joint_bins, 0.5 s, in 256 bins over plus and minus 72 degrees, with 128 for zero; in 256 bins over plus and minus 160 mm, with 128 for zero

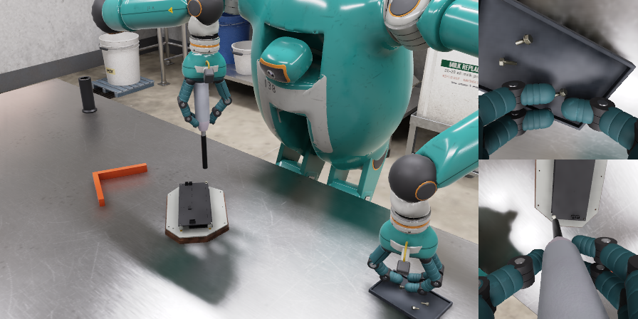R joints 90 45 -60 126 87 -102 133, 352 -67 191, 5 -3 -100, 82 -57 6, 18, tips 0 -17 143, 12 19 145, -12 16 145. L joints 59 89 -72 109 -93 67 -39, 348 415 7, -16 1 -99, 29 -96 -6, 5, tips 0 11 128, 12 -11 130, -12 -11 130. Torso joints 455. Base. Camera 1029 642 608, -66 -59 -47, -66 75 -1

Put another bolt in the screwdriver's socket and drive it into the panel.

128 128 128 128 128 128 128 7 128 128 128 128 128 128 128 129 129 128 127 128 127 127 127 128 16 128 128 128 128 128 128 128 128 128 128 128 128 128
